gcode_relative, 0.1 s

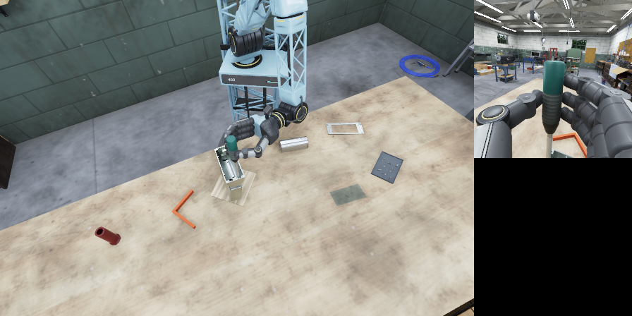R 681 88 364, 78 -62 7, -62 -78 1, 25, tips 0 -26 175, 30 23 178, 0 23 178, -30 22 178. Base. Camera 1110 251 970, -53 -20 -82, -21 97 -10

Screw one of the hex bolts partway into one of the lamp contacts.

G91 G1 X0.0 Y-0.1 Z-8.2 A-0.2 B-0.4 C0.0 S10.5
